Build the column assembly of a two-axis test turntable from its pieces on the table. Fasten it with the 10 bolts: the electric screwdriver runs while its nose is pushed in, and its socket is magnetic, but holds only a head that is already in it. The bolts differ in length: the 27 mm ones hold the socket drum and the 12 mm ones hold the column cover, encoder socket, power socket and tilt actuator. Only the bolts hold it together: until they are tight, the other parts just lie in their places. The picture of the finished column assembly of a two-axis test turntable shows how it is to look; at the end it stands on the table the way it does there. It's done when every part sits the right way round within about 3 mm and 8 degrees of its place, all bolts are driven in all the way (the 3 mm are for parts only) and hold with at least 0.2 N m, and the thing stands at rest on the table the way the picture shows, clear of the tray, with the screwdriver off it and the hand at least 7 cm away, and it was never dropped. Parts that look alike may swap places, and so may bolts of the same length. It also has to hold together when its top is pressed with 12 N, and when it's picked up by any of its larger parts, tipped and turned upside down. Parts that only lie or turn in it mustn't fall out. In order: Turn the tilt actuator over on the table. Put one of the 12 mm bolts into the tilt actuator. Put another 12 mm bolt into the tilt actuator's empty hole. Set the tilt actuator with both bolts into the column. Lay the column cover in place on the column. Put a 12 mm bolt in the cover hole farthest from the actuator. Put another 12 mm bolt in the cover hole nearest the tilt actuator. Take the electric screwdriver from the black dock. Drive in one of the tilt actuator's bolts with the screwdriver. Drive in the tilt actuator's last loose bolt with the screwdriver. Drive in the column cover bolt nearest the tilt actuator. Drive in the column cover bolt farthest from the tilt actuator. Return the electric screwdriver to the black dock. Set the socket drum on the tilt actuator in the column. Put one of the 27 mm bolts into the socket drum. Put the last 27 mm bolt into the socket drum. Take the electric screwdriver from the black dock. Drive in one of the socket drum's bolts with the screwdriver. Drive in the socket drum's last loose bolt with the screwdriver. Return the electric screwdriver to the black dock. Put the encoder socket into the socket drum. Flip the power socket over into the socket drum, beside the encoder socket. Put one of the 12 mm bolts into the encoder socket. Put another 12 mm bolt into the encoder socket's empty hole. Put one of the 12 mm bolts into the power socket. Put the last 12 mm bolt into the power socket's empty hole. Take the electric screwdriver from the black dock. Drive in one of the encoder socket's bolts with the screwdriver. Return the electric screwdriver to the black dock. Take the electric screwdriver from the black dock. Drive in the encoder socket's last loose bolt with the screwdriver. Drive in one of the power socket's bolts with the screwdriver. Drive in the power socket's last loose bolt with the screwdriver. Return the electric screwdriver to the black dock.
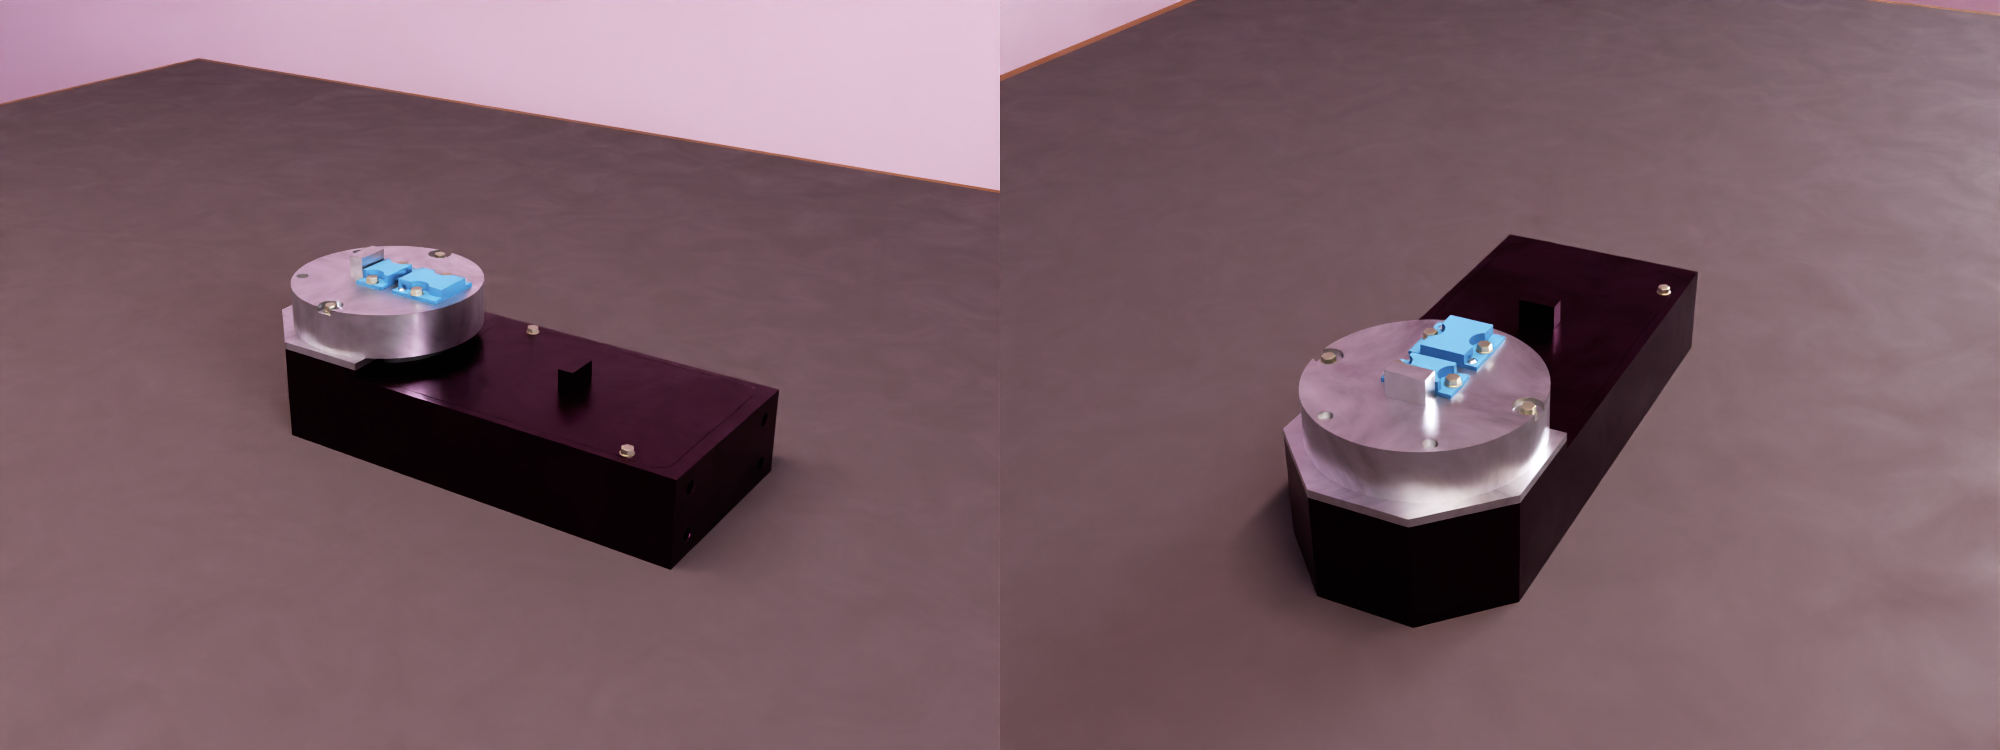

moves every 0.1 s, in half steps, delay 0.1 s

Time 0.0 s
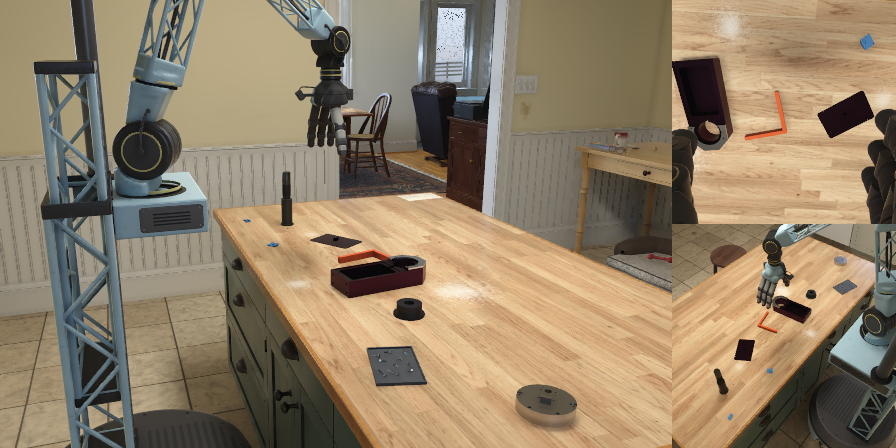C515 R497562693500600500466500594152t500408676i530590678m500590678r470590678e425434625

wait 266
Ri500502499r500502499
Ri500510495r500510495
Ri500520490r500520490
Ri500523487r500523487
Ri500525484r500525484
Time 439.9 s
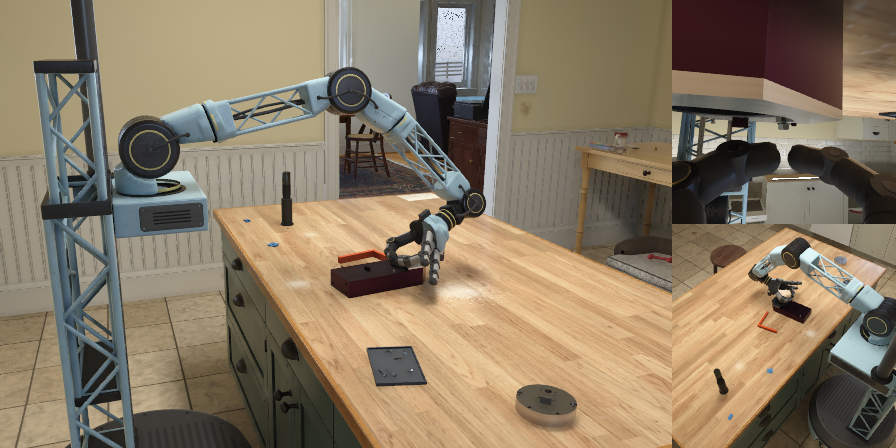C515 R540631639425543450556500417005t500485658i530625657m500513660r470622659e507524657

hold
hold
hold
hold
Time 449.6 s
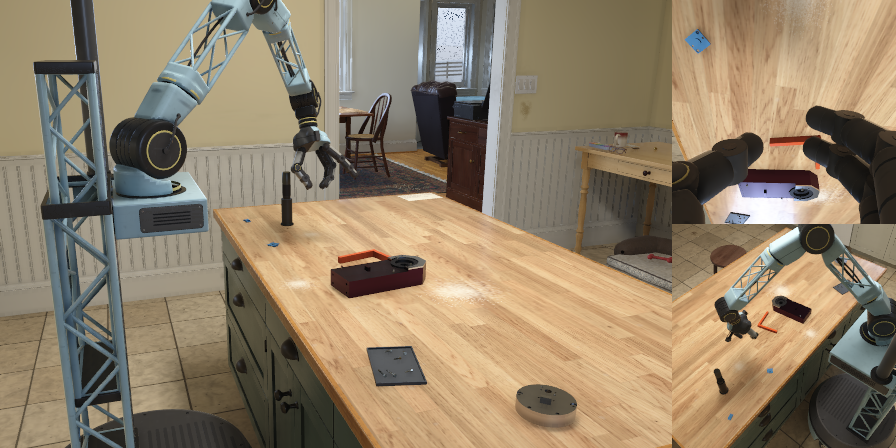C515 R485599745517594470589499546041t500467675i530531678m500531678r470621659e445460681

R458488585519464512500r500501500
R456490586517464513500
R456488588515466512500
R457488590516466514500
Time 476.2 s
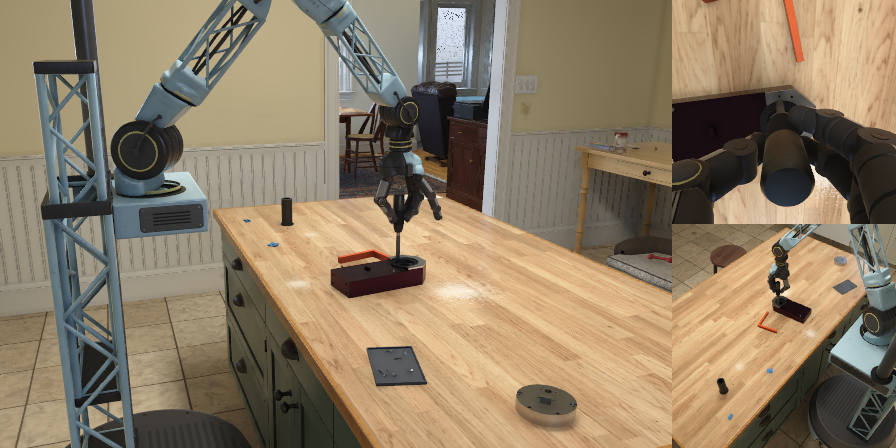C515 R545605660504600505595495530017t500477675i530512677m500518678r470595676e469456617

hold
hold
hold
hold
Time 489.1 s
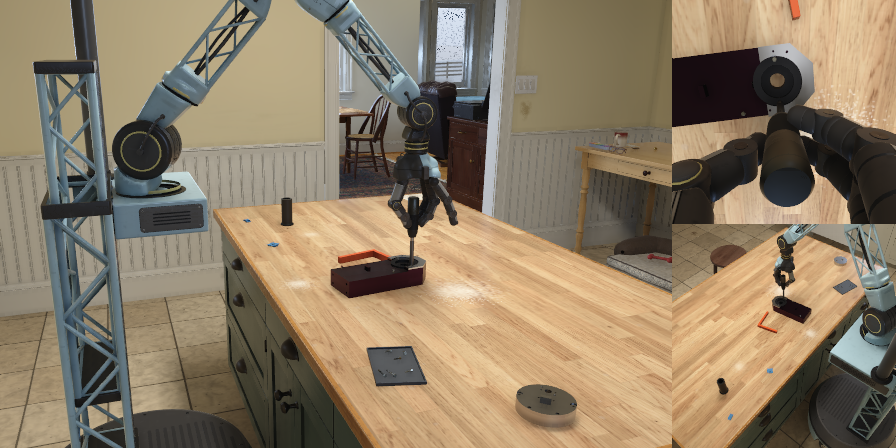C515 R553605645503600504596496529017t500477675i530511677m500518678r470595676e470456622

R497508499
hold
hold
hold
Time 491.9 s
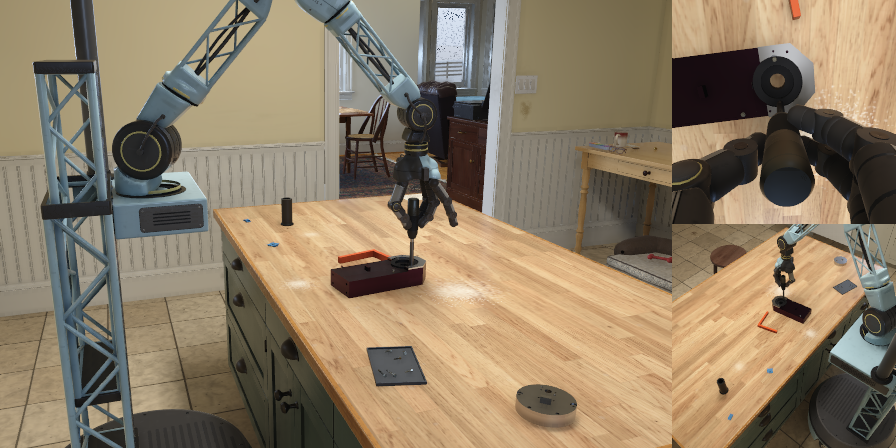C515 R553605645503600504596496529017t500477675i530511677m500518678r470595676e470456622

hold
hold
hold
hold
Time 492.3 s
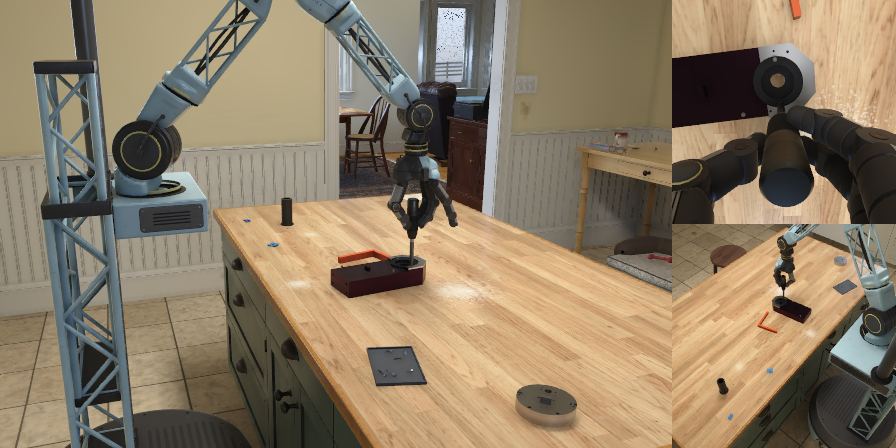C515 R553606645503600504595496529017t500478675i530511677m500518678r470595676e470456622

Re499502533
hold
R499506503
hold
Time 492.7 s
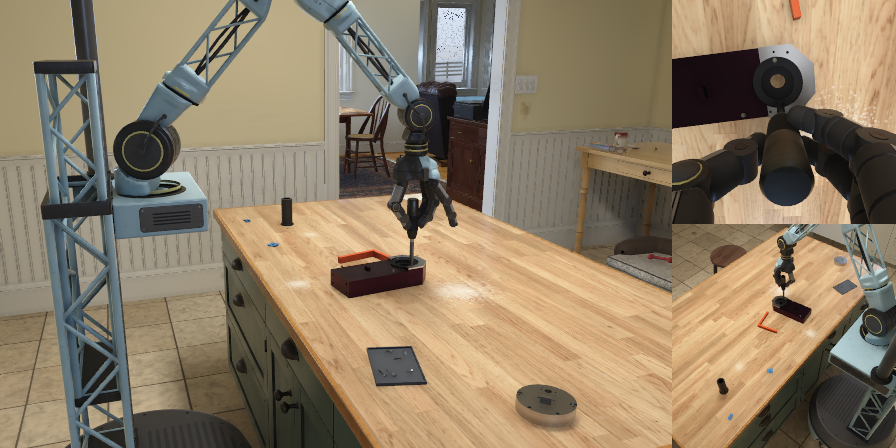C515 R553606646503600504596496529017t500478675i530512677m500518678r470595676e470456626

hold
hold
hold
hold
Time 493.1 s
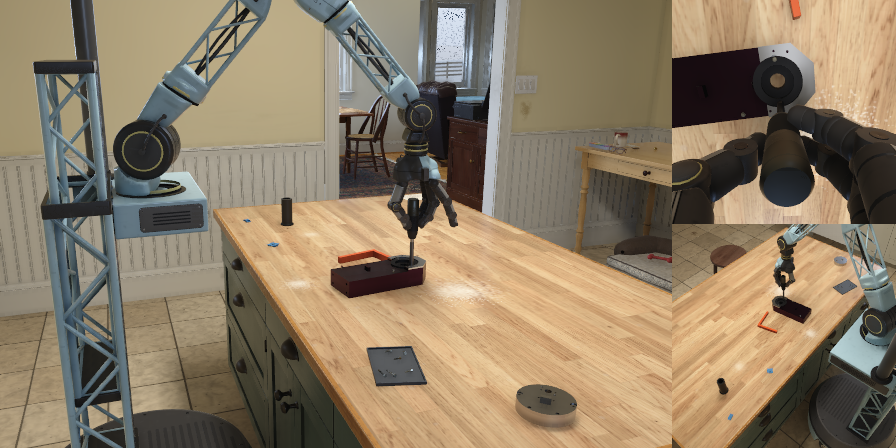C515 R553606645503600504596496529017t500478675i530511677m500518678r470595676e470456626

hold
hold
hold
hold
hold
R498508501
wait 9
R498504501
R498498501
R498496501
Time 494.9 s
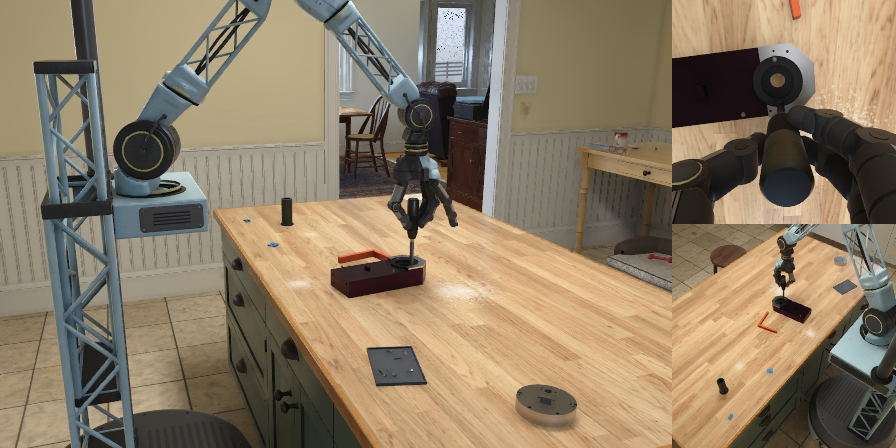C515 R553605645503600504596496529017t500478675i530511677m500518678r470595676e469456626

hold
R500506500i500488495
R499510498
R499512498
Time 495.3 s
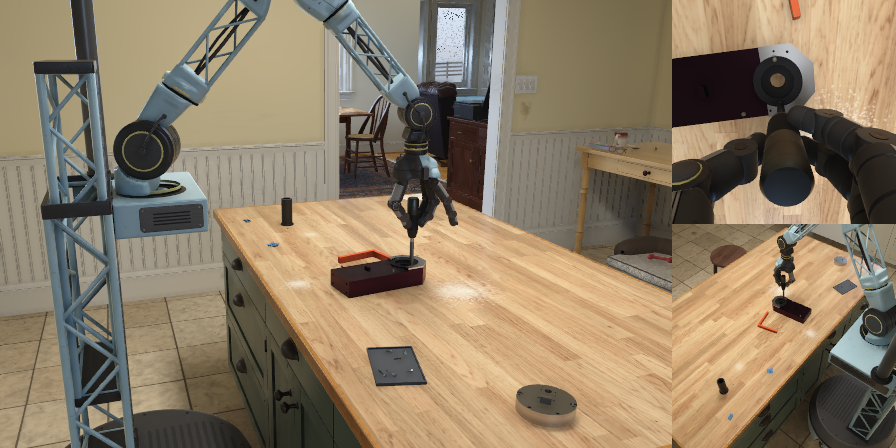C515 R553605645503600504596496529017t500478675i530511677m500518678r470595676e469456626

R498510501
Ri500489496
hold
hold
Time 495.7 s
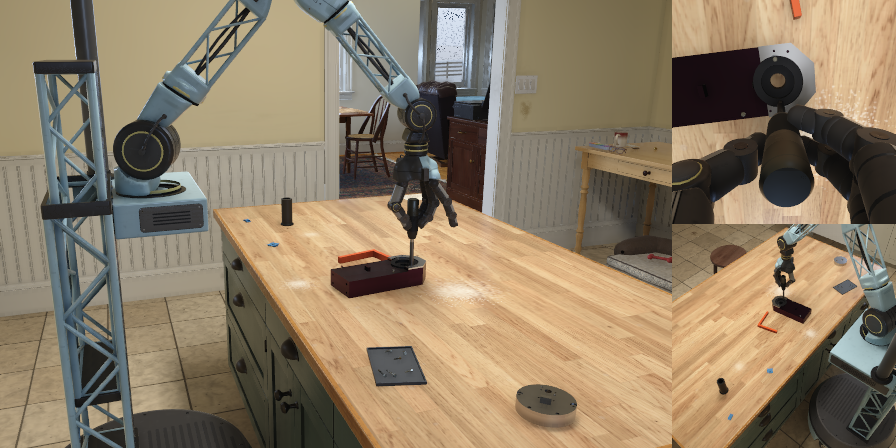C515 R553606645503600504595496529017t500478675i530512677m500518678r470595676e470456626

hold
hold
hold
R500506500
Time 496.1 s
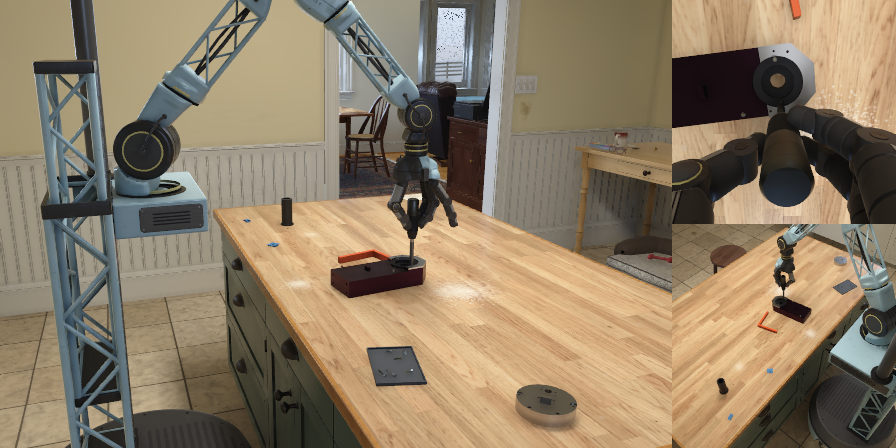C515 R553606645503600504596496529017t500478675i530512677m500518678r470595676e470456626

R500502500
R498494501
R498486501
R498484501
R500480500i500488495
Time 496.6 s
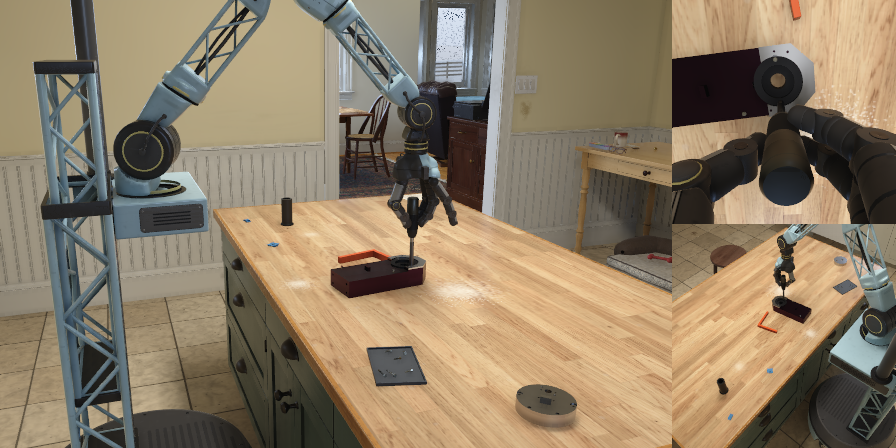C515 R553605645502600504596497529017t500477675i530512677m500518678r470595676e469456626

R500486500
hold
hold
hold
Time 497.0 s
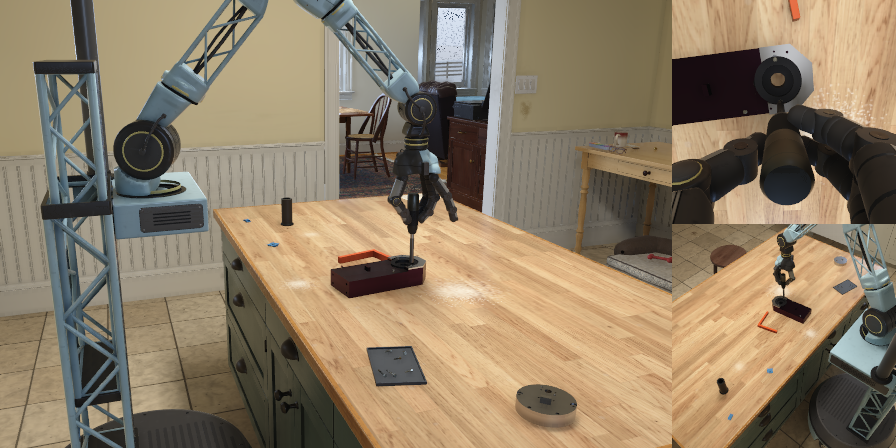C515 R553602645502600503596497529017t500477675i530512677m500518678r470595676e468455626

hold
R500498500
R499498498
R494494494
R486492490
R475490478
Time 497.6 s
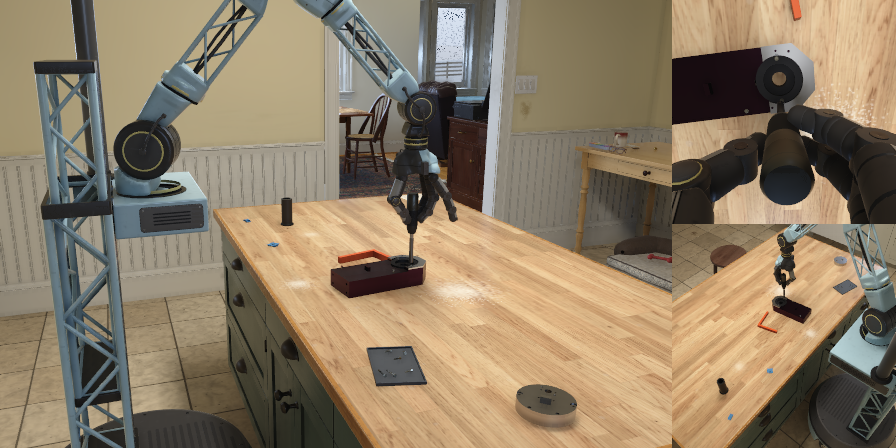C515 R552602645502600503596497529017t500477675i530512677m500518678r470595676e467454626

R467492469
R460494461501500502500
R460496461
R467498469
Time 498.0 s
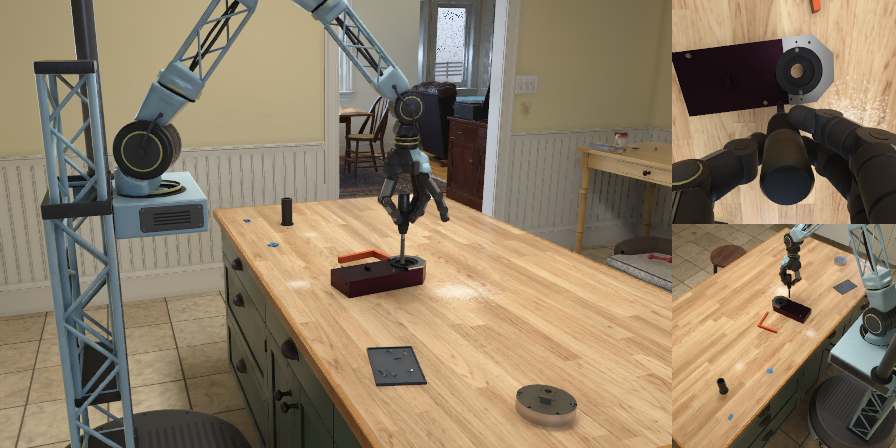C515 R545600638502600504596497529017t500477675i530512677m500518678r470595676e462451623

R477498481
R488498491
hold
hold
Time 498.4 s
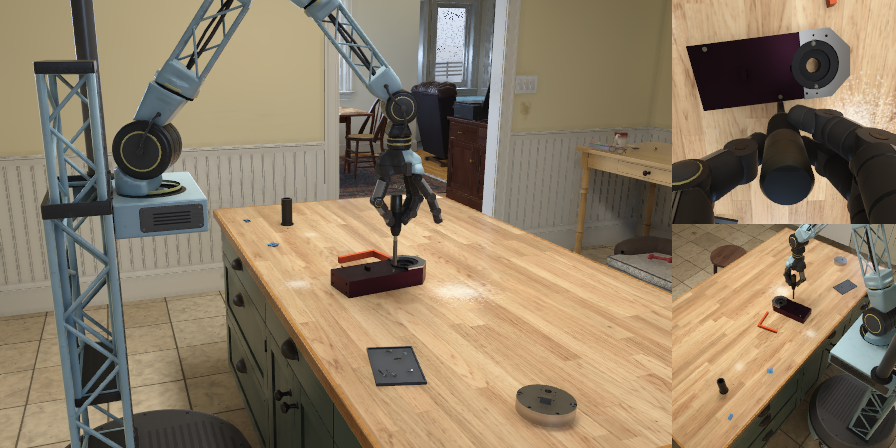C515 R541600634502600504596497529017t500477675i530512677m500518678r470595676e459448620

hold
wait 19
R499500503
R499504506
R498508508
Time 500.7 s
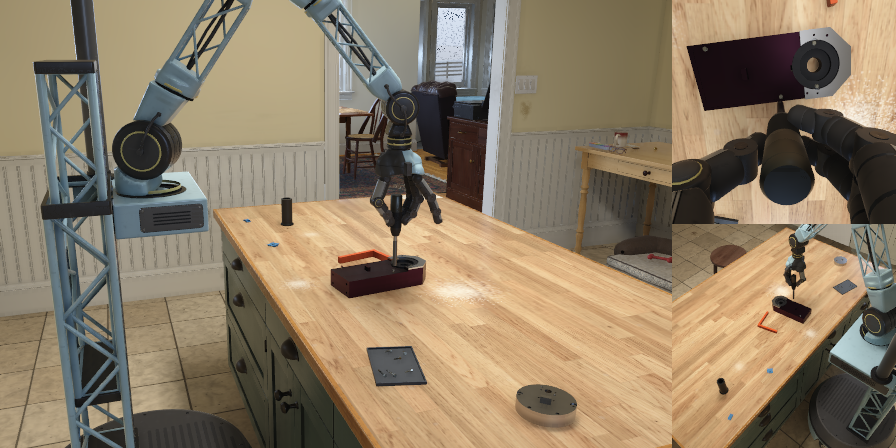C515 R541600634502600504596497529017t500477675i530512677m500518678r470595676e459449621

R498512508
R497512507
R499510506
hold
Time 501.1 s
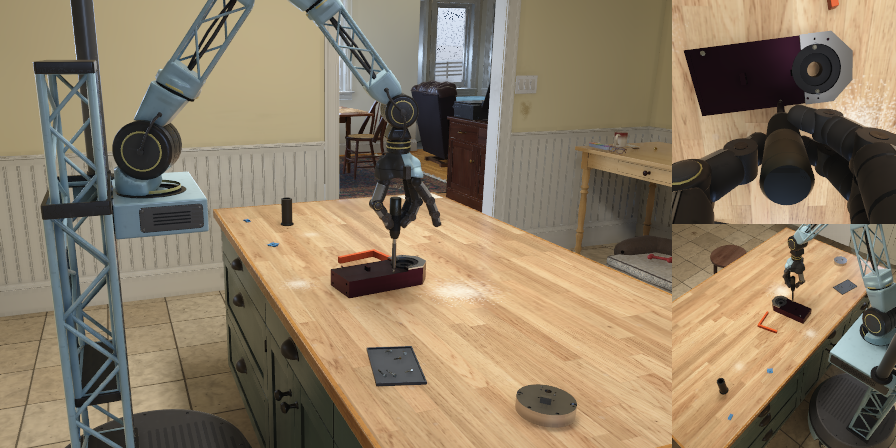C515 R540603636502600504596497529017t500477675i530512677m500518678r470595676e461450621

hold
hold
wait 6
R500500500
R500504500
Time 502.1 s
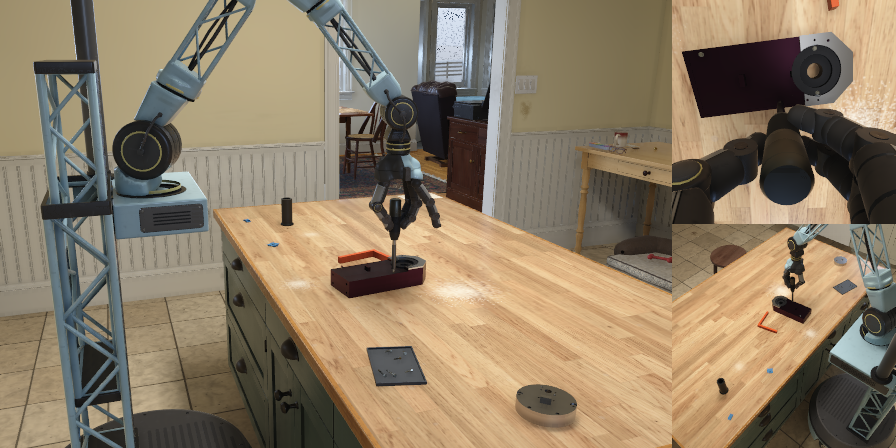C515 R540604636502600504596497529017t500477675i530512677m500518678r470595676e461450622

R500506500i500487494
R499508498
R499508498
hold
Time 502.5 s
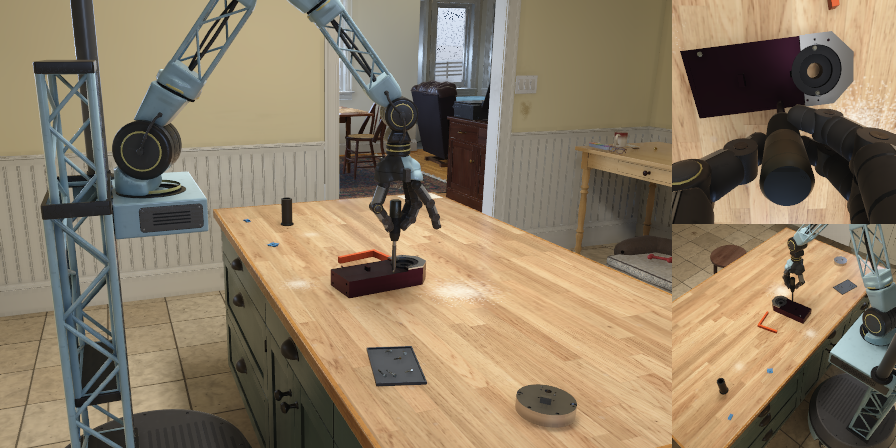C515 R540605636502600504596497529017t500477675i530512677m500518678r470595676e462450622

R498506501i500488495
hold
R498508501
hold
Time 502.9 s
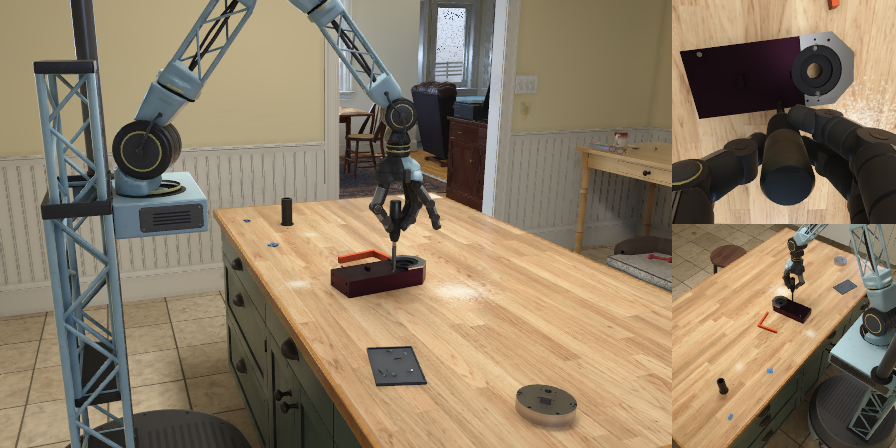C515 R540605636502600504596497529017t500478675i530512677m500518678r470595676e462450622

hold
R499506498
R499508498
hold
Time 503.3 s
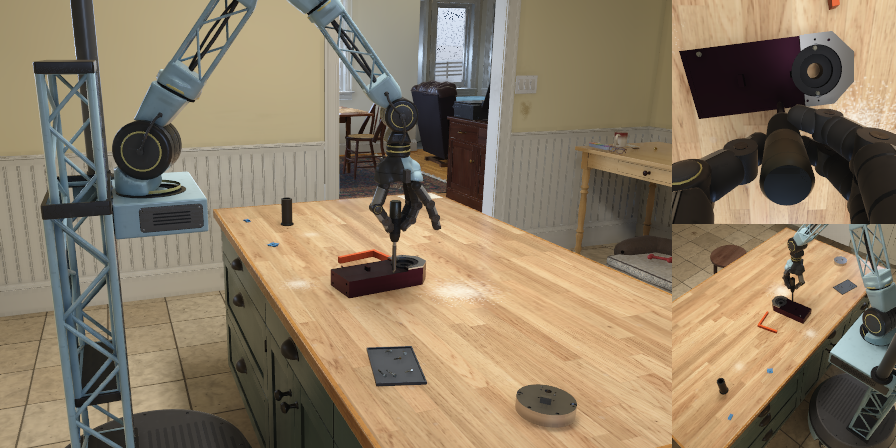C515 R540605636502600504596497529017t500478675i530512677m500518678r470595676e462450622

hold
hold
hold
R498508501
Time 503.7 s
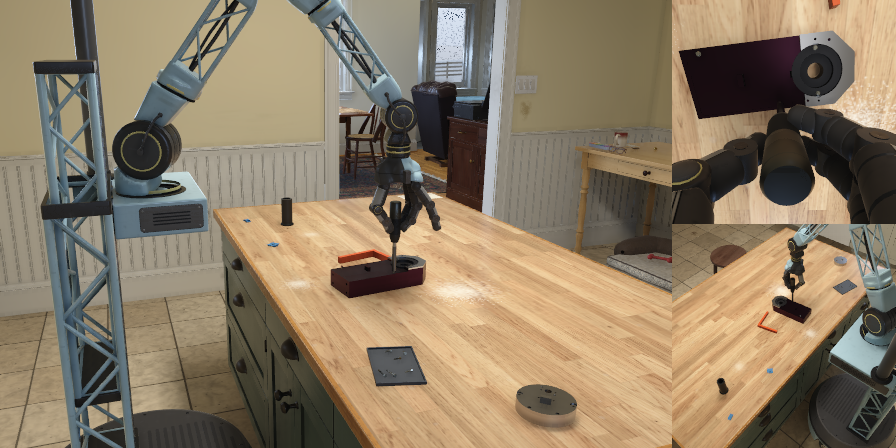C515 R540605636502600504596497529017t500478675i530512677m500518678r470595676e462451622

hold
hold
hold
hold
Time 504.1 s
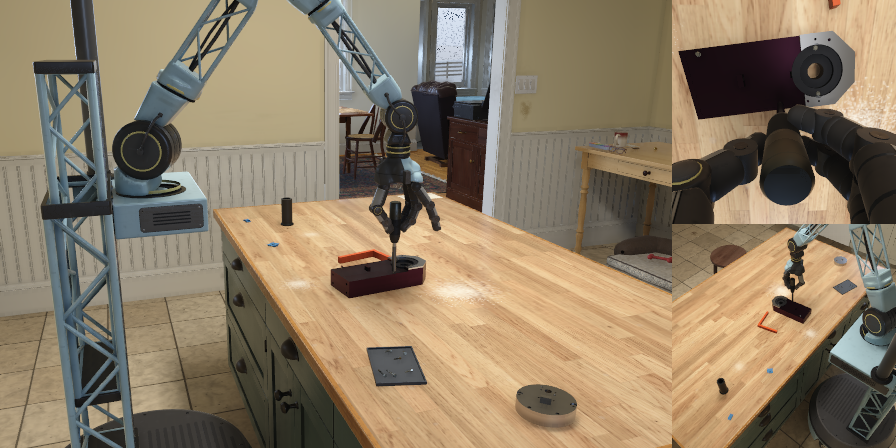C515 R540606636502600504596497529017t500478675i530512677m500518678r470595676e463451622

R500508500
hold
hold
hold
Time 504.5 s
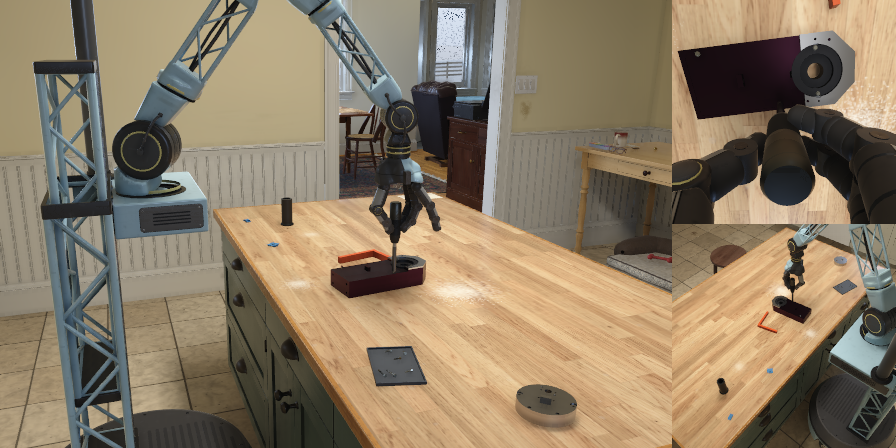C515 R541606636502600504596497529017t500478675i530512677m500518678r470595676e463451622

R497508499
hold
hold
hold
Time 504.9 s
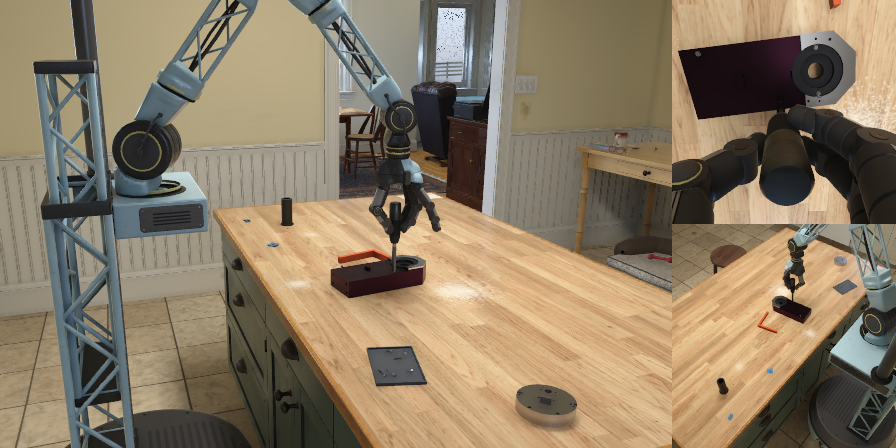C515 R540606636502600504596497529017t500478675i530512677m500518678r470595676e463451622

hold
R500508500
hold
hold
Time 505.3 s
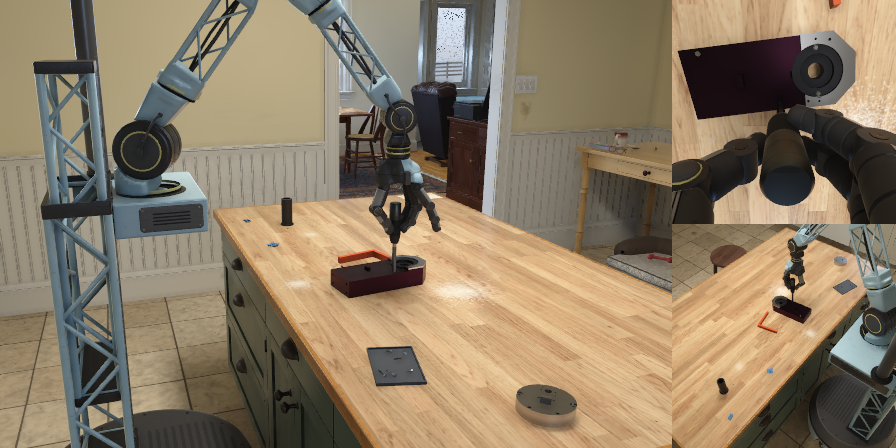C515 R540606636502600504596497529017t500478675i530512677m500518678r470595676e463451622

R498508501
hold
hold
hold
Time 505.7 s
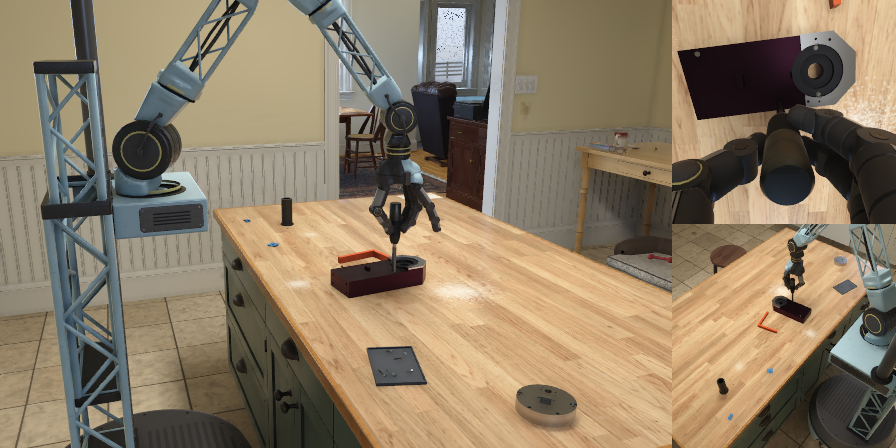C515 R540606636502600504596497529017t500478675i530512677m500518678r470595676e463451622

hold
hold
hold
R500508500
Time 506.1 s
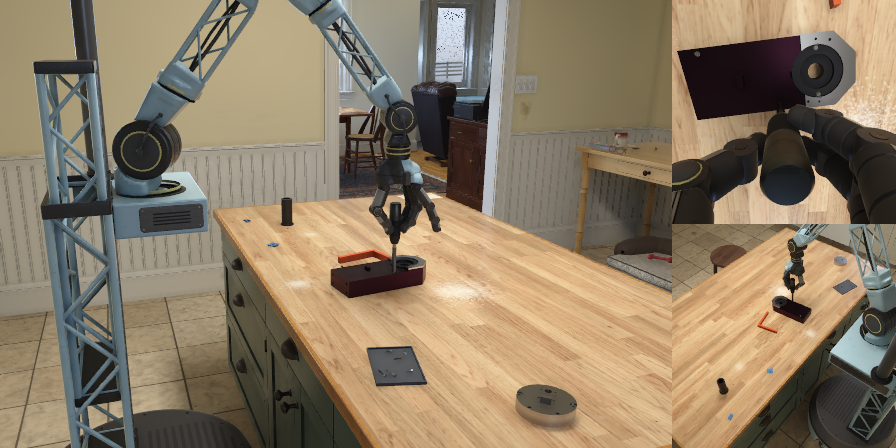C515 R540606636502600504596497529017t500478675i530512677m500518678r470595676e463451622

hold
hold
R497508499i500487495
hold
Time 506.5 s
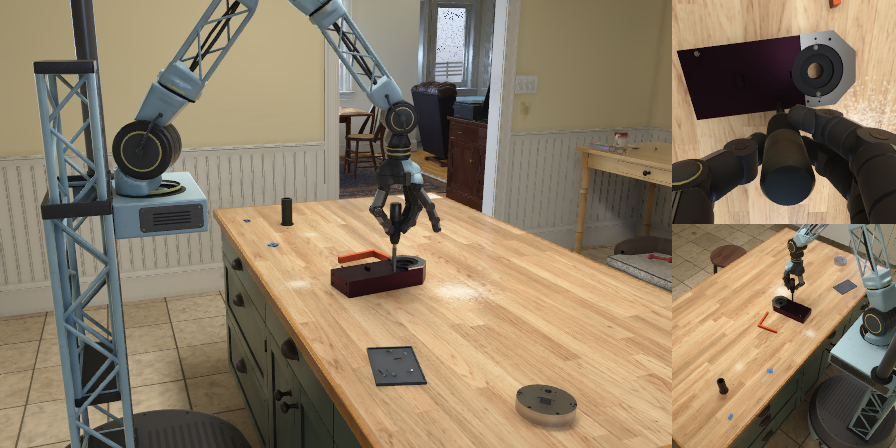C515 R541607636502600504596497529017t500478675i530512677m500518678r470595676e463451622

hold
hold
hold
R500508500
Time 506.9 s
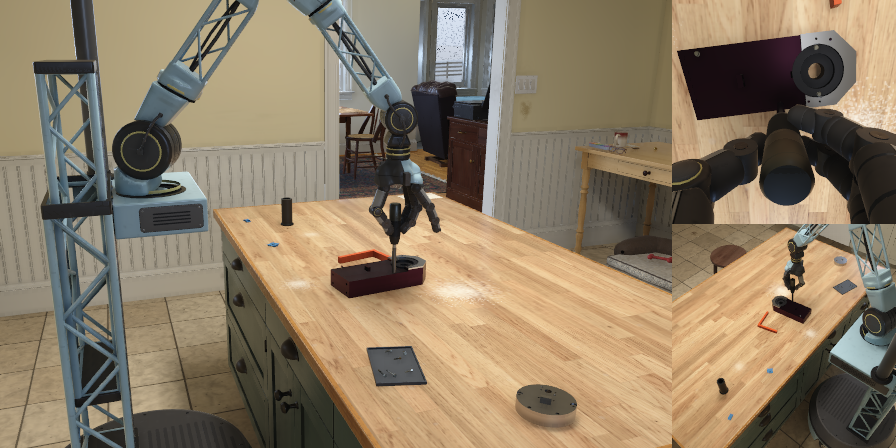C515 R540607636502600504596497529017t500478675i530512677m500518678r470595676e463451622

hold
hold
hold
hold
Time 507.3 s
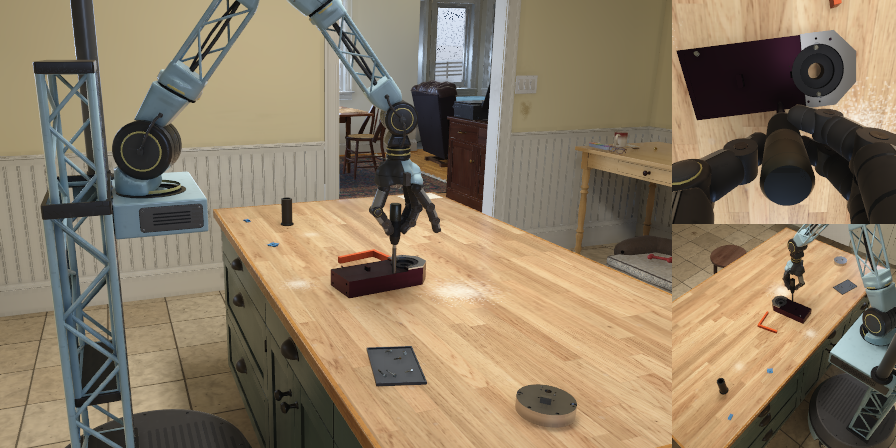C515 R540607636502600504596497529017t500478675i530512677m500518678r470595676e463451622

hold
hold
Ri500488495
Re502502515
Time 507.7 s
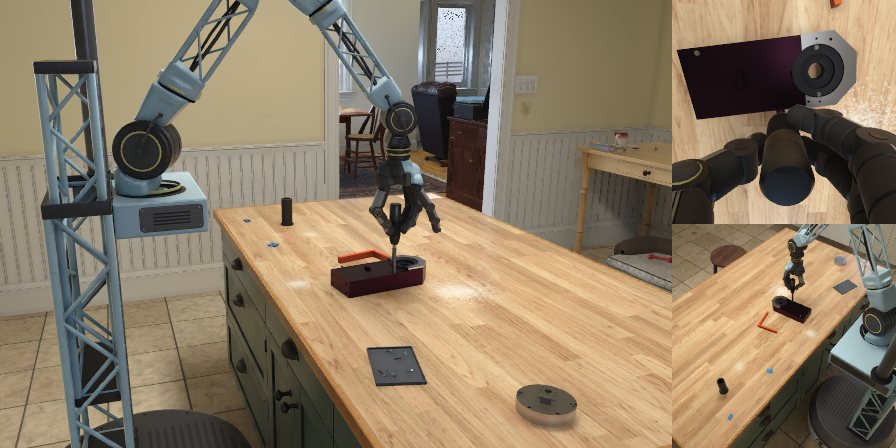C515 R540607636502600504595497530017t500478675i530512677m500518678r470595676e463451621

hold
hold
hold
hold
